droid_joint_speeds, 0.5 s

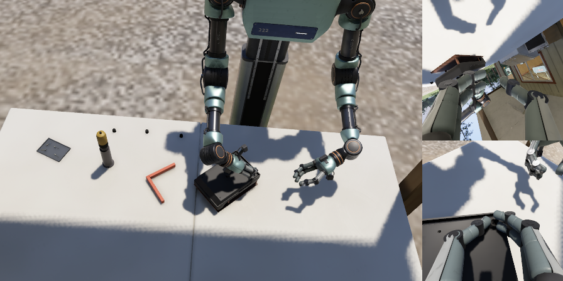R joints 16 -2 65 43 -95 -40, 448 -59 847, -20 70 -68, 82 51 28, 6, tips 0 -12 145, 12 10 146, -12 13 146. L joints -1 11 74 89 -60 141, 501 124 880, 47 -83 -31, 83 29 47, 23, tips 0 21 145, 12 -19 146, -12 -19 146. Torso joints 838. Base. Camera 1279 -284 2164, -59 4 -81, -4 100 7

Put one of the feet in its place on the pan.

[0.00, 0.00, 0.00, 0.00, 0.00, 0.00, 0.92, 0.000, -0.011, 0.001, 0.000, 0.005, 0.000, 0.000, 0.013, 0.002, 0.00, 0.00, 0.00, 0.00, 0.00, 0.00, 0.82, 0.000, 0.000, 0.000, 0.000, 0.000, 0.000, 0.000, 0.000, 0.000, 0.000, 0.000, 0.000, 0.000]
